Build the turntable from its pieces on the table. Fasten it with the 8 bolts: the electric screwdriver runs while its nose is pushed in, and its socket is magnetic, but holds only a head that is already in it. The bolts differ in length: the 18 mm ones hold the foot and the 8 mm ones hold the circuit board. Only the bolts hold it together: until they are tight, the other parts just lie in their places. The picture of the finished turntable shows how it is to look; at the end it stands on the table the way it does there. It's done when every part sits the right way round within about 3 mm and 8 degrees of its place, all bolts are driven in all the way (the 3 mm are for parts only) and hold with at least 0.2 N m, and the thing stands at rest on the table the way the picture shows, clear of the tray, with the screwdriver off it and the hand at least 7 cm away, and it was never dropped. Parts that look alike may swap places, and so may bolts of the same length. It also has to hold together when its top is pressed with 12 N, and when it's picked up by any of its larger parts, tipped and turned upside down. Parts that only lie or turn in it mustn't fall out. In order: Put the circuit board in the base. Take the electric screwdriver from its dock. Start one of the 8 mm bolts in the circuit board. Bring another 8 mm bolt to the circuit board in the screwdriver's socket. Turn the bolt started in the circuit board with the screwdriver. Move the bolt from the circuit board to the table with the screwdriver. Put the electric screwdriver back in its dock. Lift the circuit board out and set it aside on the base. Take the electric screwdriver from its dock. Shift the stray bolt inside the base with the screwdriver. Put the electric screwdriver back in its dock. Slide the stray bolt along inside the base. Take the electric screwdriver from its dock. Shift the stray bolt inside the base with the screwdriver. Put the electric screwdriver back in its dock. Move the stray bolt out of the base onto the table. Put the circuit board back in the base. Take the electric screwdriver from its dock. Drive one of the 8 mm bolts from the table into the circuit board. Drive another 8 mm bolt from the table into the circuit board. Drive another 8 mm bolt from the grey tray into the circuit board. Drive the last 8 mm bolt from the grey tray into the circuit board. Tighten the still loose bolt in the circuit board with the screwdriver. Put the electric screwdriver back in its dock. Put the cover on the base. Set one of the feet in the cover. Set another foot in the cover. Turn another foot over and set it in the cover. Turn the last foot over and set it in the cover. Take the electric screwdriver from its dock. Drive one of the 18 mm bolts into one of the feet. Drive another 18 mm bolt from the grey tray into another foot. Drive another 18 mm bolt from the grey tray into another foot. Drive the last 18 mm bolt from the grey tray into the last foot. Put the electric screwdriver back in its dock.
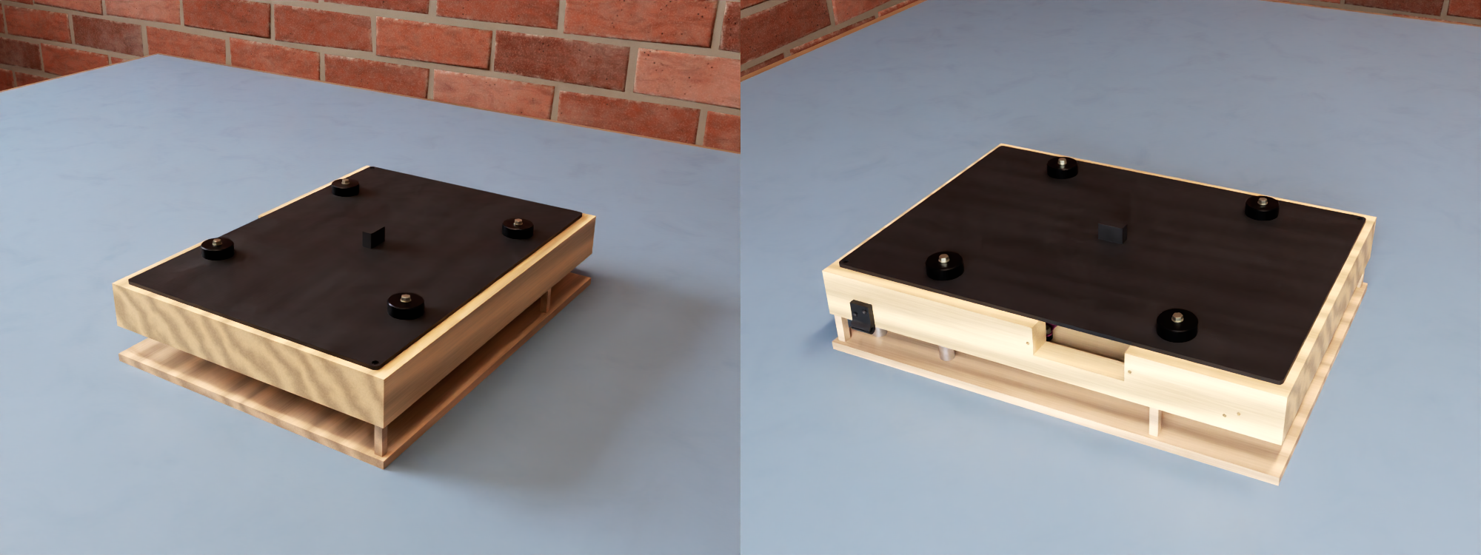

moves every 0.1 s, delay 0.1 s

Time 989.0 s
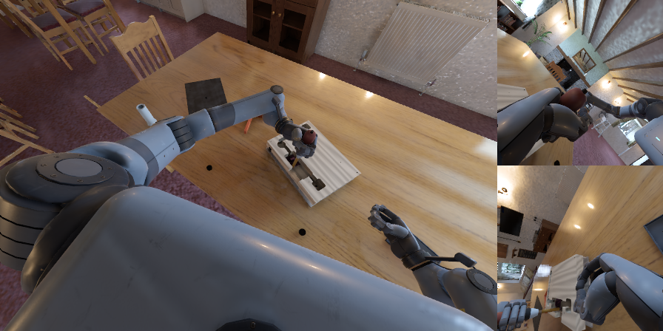C562 R594631281426498567554557562000t518539607i524550609m506543572r487541564e588575159 L541607314489496401401504511000t538441605i524463570m506464569r488467563e450590319 E521562

Li498493487m503489491r502489489
L501501500i498493487m503488491r502489489
Li498493487m503488492r502489489
Li498493487m503488492r502489489
Li498493487m503489491r502489489
Li498493487m503489491r502489489
Li498493487m503489491r502489489
Li498493487m503489491r502489489
L502501500500497500500i498493487m503489491r502489489
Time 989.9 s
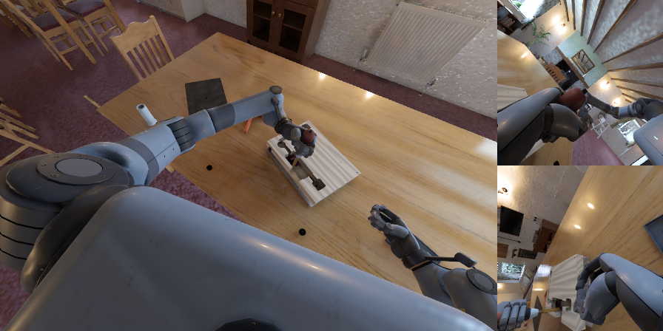C562 R594631281426498567554557562000t518539607i524550609m506543572r487541564e588575159 L541607314489496401401504511000t538441605i524463570m506464569r488467563e450590319 E521562

L504501500500490500500i498493487m503489491r502489489e486511491
L506501500500484500500i498493487m503489491r502489489
L507500500500481499500i498493487m503488491r502489489
L507501500501481499500i498493487m503488491r502489489
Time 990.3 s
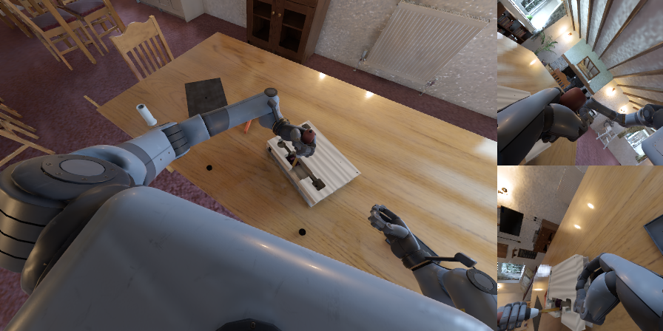C562 R594631281425498567554557562000t518539607i524550609m506543572r487541564e588575159 L543607314502496400400503498000t538441605i524463570m506464569r488467563e444593316 E521562

L508501500500481500500i498493487m503488492r502489489
L508500501500481500500i498493487m503489491r502489489
L507500502500481499500i498493486m503489491r502489489
L507500502500480499500i498493486m503489491r502489489
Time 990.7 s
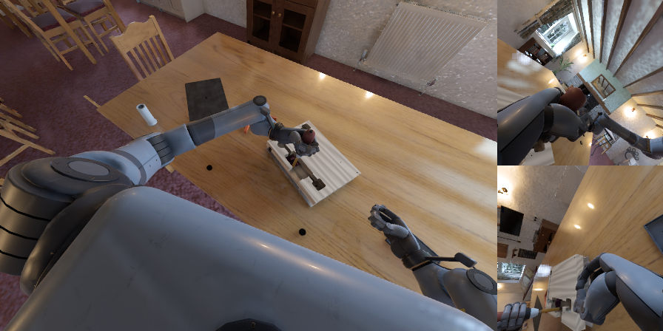C562 R594631281425498567554557562000t518539607i524550609m506543572r487541564e588575159 L548607314533497406406503467000t538441605i524463570m506464569r488467563e431598308 E521562

L507500502500481499500i498493487m503488491r502489489e480504487
L507500503500481499500i498493487m503488492r502489489
L506501504500481500500i498493487m503488492r502489489
L505501504500481500500i498493486m503489491r502489489
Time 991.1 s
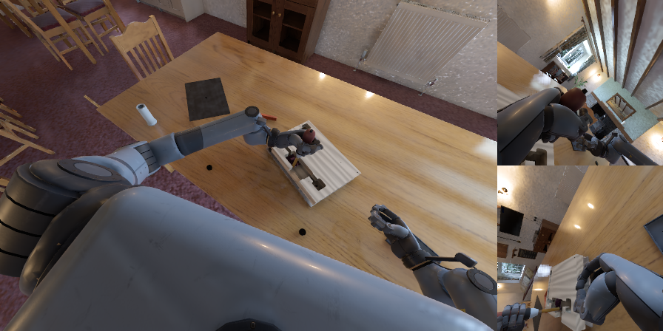C562 R594631281426498567554557562000t518539607i524550609m506543572r487541564e588575159 L551606316559497419419504441000t538441605i524463570m506464569r488467563e423599303 E521562

L505500504501481499500i498493486m503489491r502489489
L505500504501481499500i498493487m503489491r502489489
L505500505500481500500i498493487m503488491r502489489
L505499505500481500500i498493487m503488491r502489489
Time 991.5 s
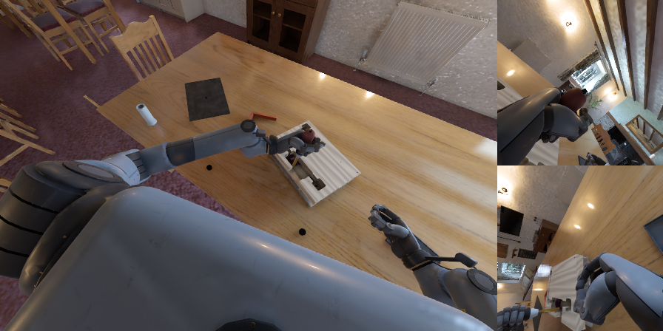C562 R594631281426498567554557562000t518539607i524550609m506543572r487541564e588575159 L554606318580496440440504420000t538441605i524463570m506464569r488467563e418599299 E521562

L505499506500482500500i498493487m503488491r502489489
L504499506500482500500i498493487m503488491r502489489
L504499506501481500500i498493486m503488492r502489489e503502500
L504500506501481500500i498493486m503488492r502489489
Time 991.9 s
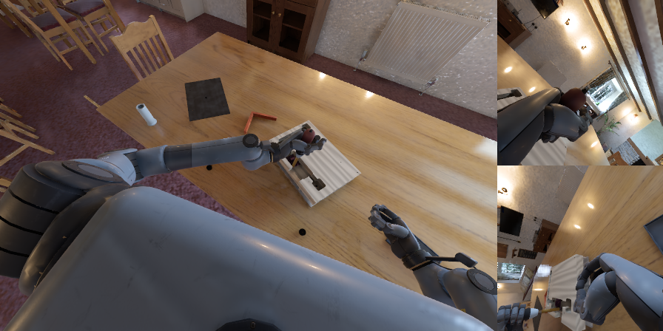C562 R594631281426498567554557562000t518539607i524550609m506543572r487541564e588575159 L556606321593496464464504407000t538441605i524463570m506464569r488467563e418599300 E521562

L503500506500482500500i498493487m503489491r502489489
L503500506500481500500i498493487m503489491r502489489
L503500506501481500500i498493487m503489491r502489489
L502500506501482500500i498493486m503488491r502489489e515521476
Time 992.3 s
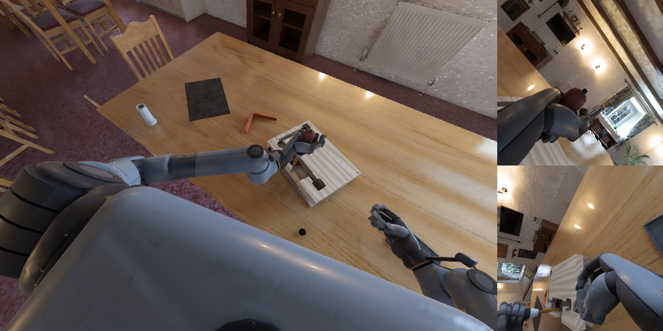C562 R594631281426498567554557562000t518539607i524550609m506543572r487541564e588575159 L558606325600496492493504400000t538441605i524463570m506464569r488467563e422605294 E521562

L501500506500482500500i498493486m503488492r502489489
L501500507500481500500i498493487m503488492r502489489
L501500506500481499500i498493487m503488491r502489489
L500500506500482499500i498493487m503489491r502489489
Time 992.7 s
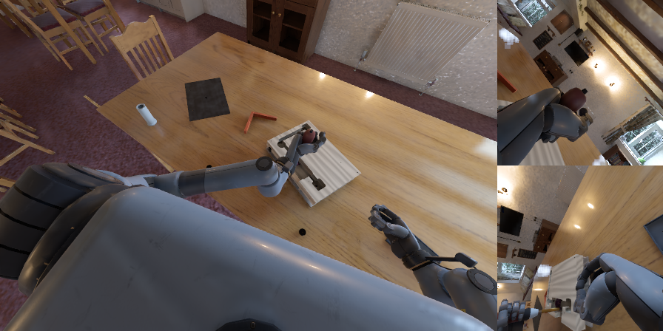C562 R594631281426498567554557562000t518539607i524550609m506543572r487541564e588575159 L558606329598496521521505402000t538441605i524463570m506464569r488467563e431613283 E521562

L500500506500481500500i498493486m503489491r502489489
L500500505500484500500i498493487m503489491r502489489
L500500503500492499500i498493487m503488492r502489489
Li498493487m503488492r502489489
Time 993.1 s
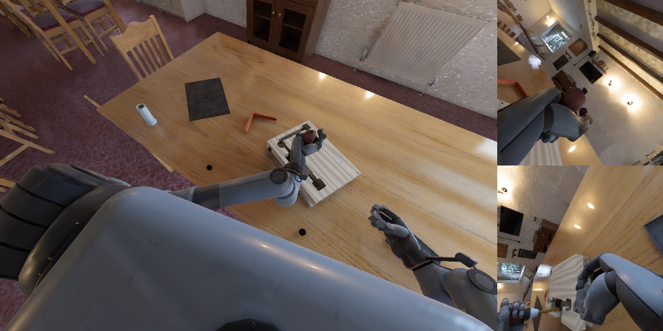C562 R594631281426498567554557562000t518539607i524550609m506543572r487541564e588575159 L557606332590496544544505410000t538441605i524463570m506464569r488467563e438617277 E521562

Li498493486m503488492r502489489
Li498493486m503489491r502489489
Li498493487m503489491r502489489
Li498493487m503489491r502489489
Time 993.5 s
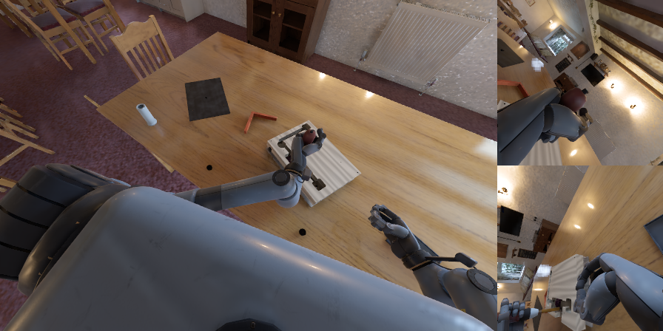C562 R594631281426498567554557562000t518539607i524550609m506543572r487541564e589575159 L557606332590496544544505410000t538441605i524463570m506464569r488467563e439617276 E521562

Li498492487m503488492r502489489
Li498493487m503488492r502489489
Li498493487m503488491r502489489
Li498493486m503489491r502489489
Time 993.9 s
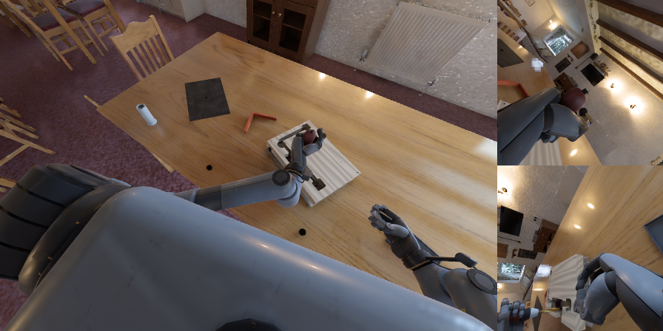C562 R594631281426498567554557562000t518539607i524550609m506543572r487541564e589575159 L557606332590496544544505410000t538441605i524463570m506464569r488467563e439617277 E521562

L500499500i498493486m503489491r502489489
L500498501i498493487m503488491r502489489
L500496500i498492487m503488492r502489489
L500493499500501500500i498493487m503488492r502489489
